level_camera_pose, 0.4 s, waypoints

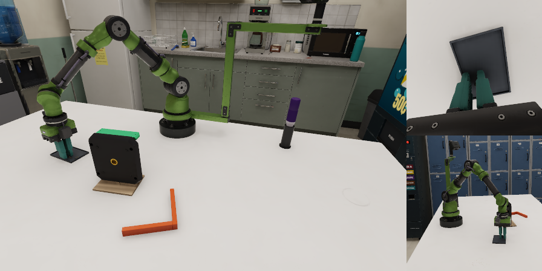R -493 450 689, 0 100 -1, 48 1 87, 13. Camera 468, 1 47 89, 100 -3 0
R377612422500600499548501587013

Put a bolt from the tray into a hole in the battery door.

R377612423500600500548500588008
